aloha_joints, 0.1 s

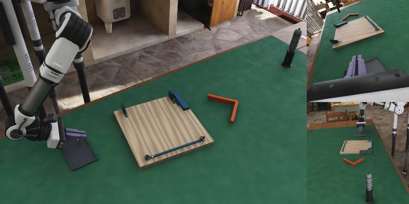R joints 38 112 136 102 81 103 -170, 523 -322 73, 60 63 -49, 71 -70 -3, 5. Torso joints 605. Base. Camera 1086 -854 896, -34 66 -67, 89 46 0
[0.660, 1.956, 2.374, 1.783, 1.414, 1.794, -2.962, 0.05, 0.605, 0.000, 0.000, 0.000]

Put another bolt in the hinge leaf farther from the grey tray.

[0.458, 1.999, 2.264, 1.921, 1.472, 1.767, -2.823, 0.06, 0.607, 0.000, 0.000, 0.000]
